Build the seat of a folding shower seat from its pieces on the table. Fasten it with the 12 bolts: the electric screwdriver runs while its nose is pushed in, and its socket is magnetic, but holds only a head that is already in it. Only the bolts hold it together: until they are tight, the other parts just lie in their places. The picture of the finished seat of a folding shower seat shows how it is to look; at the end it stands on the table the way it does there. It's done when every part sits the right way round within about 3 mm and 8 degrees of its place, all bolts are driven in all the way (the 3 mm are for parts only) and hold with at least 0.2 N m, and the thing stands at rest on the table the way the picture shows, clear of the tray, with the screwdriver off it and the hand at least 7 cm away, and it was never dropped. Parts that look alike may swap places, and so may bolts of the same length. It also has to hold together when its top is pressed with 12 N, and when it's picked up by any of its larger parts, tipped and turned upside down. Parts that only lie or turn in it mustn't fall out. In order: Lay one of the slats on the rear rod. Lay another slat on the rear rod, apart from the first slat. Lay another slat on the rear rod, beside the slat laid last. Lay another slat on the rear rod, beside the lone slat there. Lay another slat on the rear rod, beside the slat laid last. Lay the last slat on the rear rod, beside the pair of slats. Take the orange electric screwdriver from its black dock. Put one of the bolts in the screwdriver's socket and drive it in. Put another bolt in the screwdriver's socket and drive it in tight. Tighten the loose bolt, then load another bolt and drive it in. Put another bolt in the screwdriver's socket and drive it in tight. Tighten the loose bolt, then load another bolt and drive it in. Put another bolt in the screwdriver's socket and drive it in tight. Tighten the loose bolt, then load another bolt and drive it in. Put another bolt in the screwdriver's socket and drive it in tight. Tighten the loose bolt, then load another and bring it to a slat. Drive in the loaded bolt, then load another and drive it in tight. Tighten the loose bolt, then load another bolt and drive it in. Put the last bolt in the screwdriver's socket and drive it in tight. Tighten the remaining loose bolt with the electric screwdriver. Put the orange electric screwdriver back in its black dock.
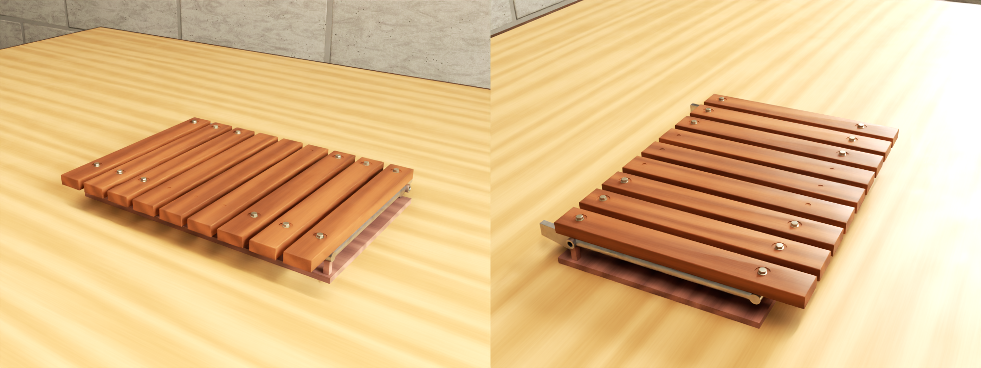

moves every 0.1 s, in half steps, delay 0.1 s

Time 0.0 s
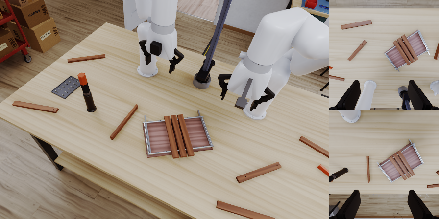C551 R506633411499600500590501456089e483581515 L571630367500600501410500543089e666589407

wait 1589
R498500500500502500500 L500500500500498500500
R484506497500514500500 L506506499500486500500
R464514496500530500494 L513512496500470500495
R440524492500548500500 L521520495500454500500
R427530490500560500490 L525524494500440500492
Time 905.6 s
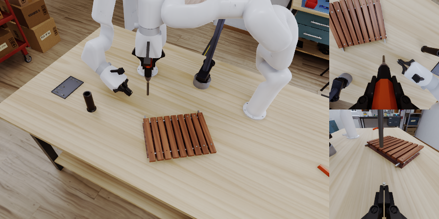C551 R477703440580538453449501414002e469585491 L493646431500600501400500503031e598594427

R559500473492502487500 L496516501500500502500
R544502477
R527502484
R509502493
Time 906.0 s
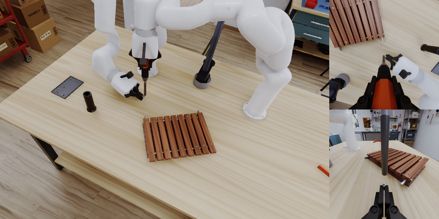C551 R489703434582528451449501414002e469586487 L492649431499600501400499503031e599593427

hold
R502500502
hold
R500500500
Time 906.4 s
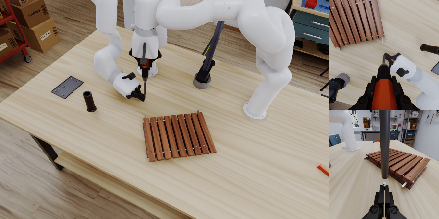C551 R489703434582529451448501414002e469586487 L492649431499600501400499503031e599593427

hold
hold
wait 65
L500502500
L500506500
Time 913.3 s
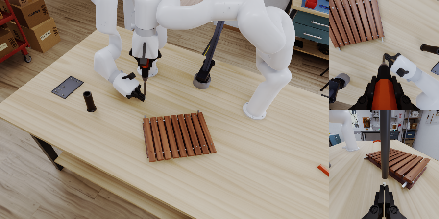C551 R489703434582529451448501414002e469586487 L492649431499600501400499503031e599593427

L502510500
L500508500
R500498500 L500506502
L500508502
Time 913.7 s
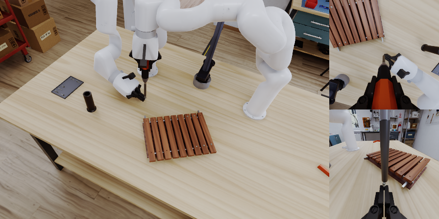C551 R489703434582529451448501414002e469586487 L492651431499600501400499503031e599593426

L502510502
L500506500
L500502500
hold
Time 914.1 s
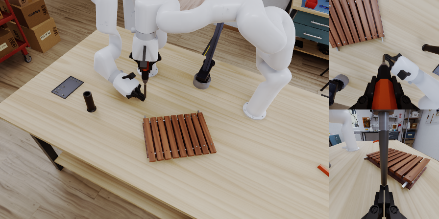C551 R489703434582529451448501414002e469586488 L492653432499600501400499503031e599593426

hold
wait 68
R500502500500500500514
R500502500500500500507
hold
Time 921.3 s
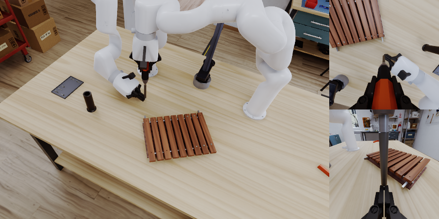C551 R489703434582529451448501414006e469586487 L492654432499600501400499503031e599593426

hold
R491496507
R473492518
R453488527506504499500 L502492498
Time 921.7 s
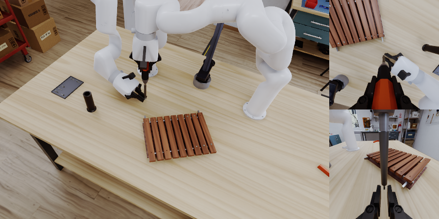C551 R488703435582529451448501414013e469585488 L492653432499600501400499503031e599593426

R442490531519508495500 L502484498
R433494536538516492503 L513478496
R423498540559524487503 L534484493
R416500543574530484503 L563494484
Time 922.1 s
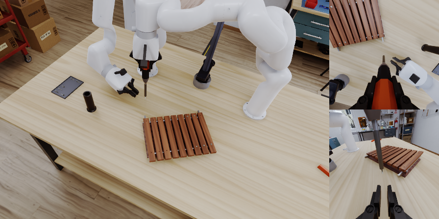C551 R475701442579535450441519421013e471584494 L494651431499600501400499503031e603591427

R410500544578534484503 L589500476
R413502547573536486494 L604500474
R411502548573540486500 L609500475
R415504547571544485500 L612500474
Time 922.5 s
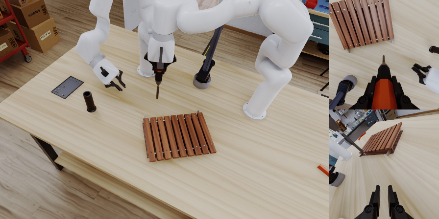C551 R457701451571553454430560461015e474582498 L513651427498600501400498503031e623582431

R412502544571548489500 L618500471
R415500539566550491500 L614500470
R411498534566554493500 L616504472500500498500
R409500526564556494500 L614502472
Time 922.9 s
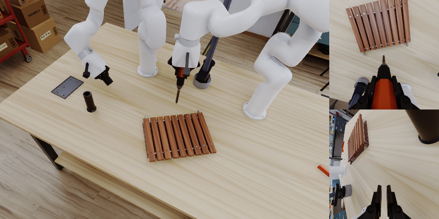C551 R439701460561569461433571520010e475582499 L537652422499600501400498503031e646580441

R408500515560558496500 L608498473
R408498505557562497503 L596500473
R405498497555566501503 L572506479
R405500488552566503503 L544516489
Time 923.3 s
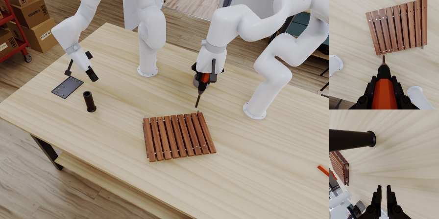C551 R419700462548582470456552573011e471583497 L559653416498600502400498503031e662584448

R399500485550570504495 L519526495500500498500
R399500485545572507500 L504526499
R403500486541572509500 L500512500
R404500482539572510500
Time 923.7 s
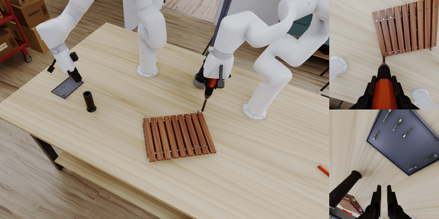C551 R398700459532593480499521598008e465586491 L563658415500600502400500503031e664585449

R405502486538572512500
R421508489531562511500
R445522491521544508500
R468534495513526504500
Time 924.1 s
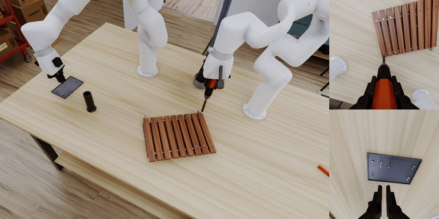C551 R380701456518598491544500590008e459591483 L563657415499600502400499503031e664585449

R486540498
R496530499
R502518502
hold
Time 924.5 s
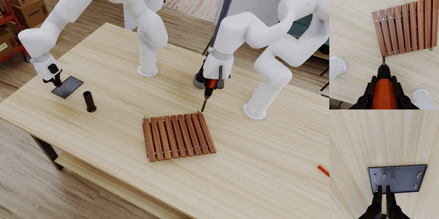C551 R377708455517598494551496586008e456594480 L563657415499600502400499503031e664585449

hold
hold
R500500500
hold
hold
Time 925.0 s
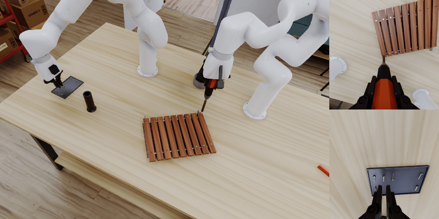C551 R377709455516598494551497586008e456594480 L563657415499600502400499503031e664585449

hold
hold
hold
hold
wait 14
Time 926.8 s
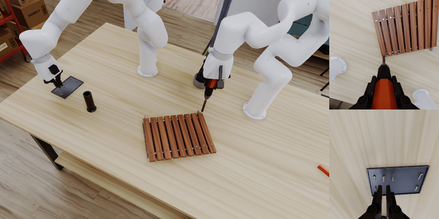C551 R377709455516598494551497586008e456594480 L563657415499600502400499503031e664585449

hold
hold
hold
hold
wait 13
